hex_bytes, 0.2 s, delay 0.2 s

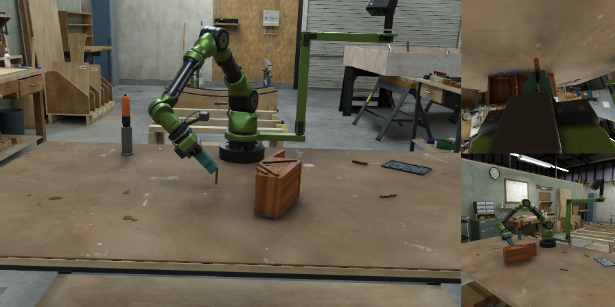R -44 398 1307, 67 74 6, -8 0 100, 10. Camera 473, 1 26 97, 100 -3 0

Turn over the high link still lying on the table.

8767FA81A7F56F67FEE8C
